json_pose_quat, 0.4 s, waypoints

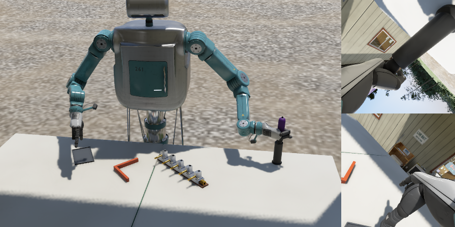R 451 -275 903, 21 4 -98, 96 16 21, 72, tips 15 -13 123, 16 106 124, 7 43 74. L 258 714 919, -44 90 1, -89 -44 -11, 0, tips 35 -64 103, 20 -37 68, 5 -37 67. Base. Camera 2022 437 1841, -89 -15 -43, -16 99 -2
{"right": {"position": [0.451, -0.275, 0.903], "rotation": [0.067, 0.641, 0.760, 0.083], "gripper": 0.072, "thumb": [0.015, -0.013, 0.123], "index": [0.016, 0.106, 0.124], "middle": [0.007, 0.043, 0.074]}, "left": {"position": [0.258, 0.714, 0.919], "rotation": [0.409, -0.617, 0.339, 0.580], "gripper": 0.000, "thumb": [0.035, -0.064, 0.103], "index": [0.020, -0.037, 0.068], "middle": [0.005, -0.037, 0.067]}, "base": [0.000, 0.000, 0.000]}

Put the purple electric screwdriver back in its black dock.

{"right": {"index": [0.016, 0.105, 0.124]}, "left": {"position": [0.256, 0.719, 0.919], "rotation": [0.408, -0.620, 0.339, 0.579], "thumb": [0.034, -0.066, 0.102], "index": [0.022, -0.045, 0.058], "middle": [0.006, -0.047, 0.057]}}
